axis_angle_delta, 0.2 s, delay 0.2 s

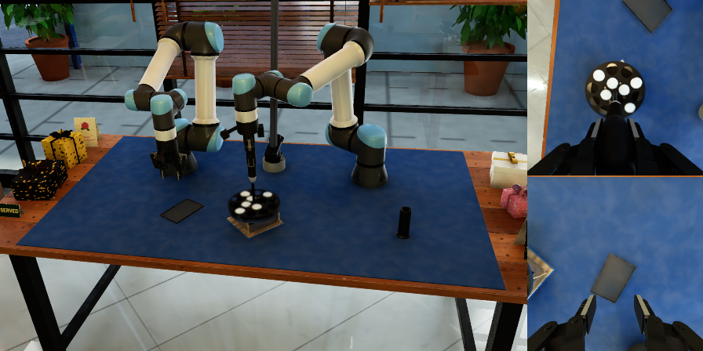R 434 -305 950, 1 0 -100, 0 -100 0, 52. L 432 1 1033, 0 3 -100, -97 -26 0, 34. Camera 2000 385 1867, -85 -19 -49, -19 98 -4

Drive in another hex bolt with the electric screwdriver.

left position: 0.0 0.1 -0.5; rotation: -0.21 -0.97 -0.09 0.2; gripper: 2.4
